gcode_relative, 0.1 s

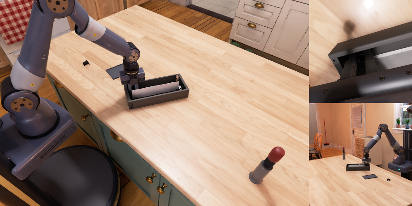R 442 -208 34, 0 0 -100, 75 -67 0, 19. Base. Camera -132 -682 748, 58 35 -74, 53 -85 0

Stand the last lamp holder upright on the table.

G91 G1 X-0.1 Y0.2 Z1.7 A0.0 B0.0 C0.0 S28.4
